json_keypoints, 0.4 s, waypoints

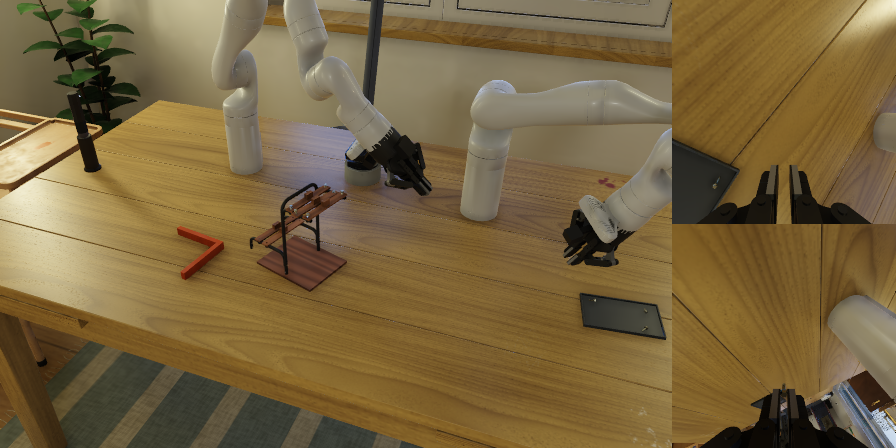R 245 217 158, -13 66 -74, -92 20 35, 6. L 306 552 102, -26 -37 -89, -66 -60 44, 10. Camera 1344 449 814, -77 -30 -57, -36 93 -1
{"right": {"points": [261.3, 138.1, 246.1, 257.2, 214.8, 153.1, 233.5, 220.1, 162.0]}, "left": {"points": [337.1, 596.2, 208.6, 295.7, 543.3, 108.1, 315.6, 561.3, 94.9]}}

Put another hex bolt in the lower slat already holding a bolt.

{"right": {"points": [261.2, 55.2, 259.4, 262.3, 113.5, 154.0, 243.4, 118.7, 158.6]}, "left": {"points": [319.8, 662.4, 201.1, 304.2, 630.7, 85.4, 312.0, 659.2, 80.4]}}
